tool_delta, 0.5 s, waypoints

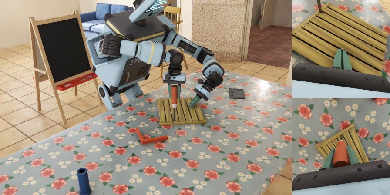R 124 641 1378, 0 100 0, -96 0 26, 34. L 237 780 1531, -70 67 -25, -34 0 94, 3. Base. Camera 810, -2 43 90, 100 4 0

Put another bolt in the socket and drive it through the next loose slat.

R500500503500499500466 L498500501500499500503 B500500500
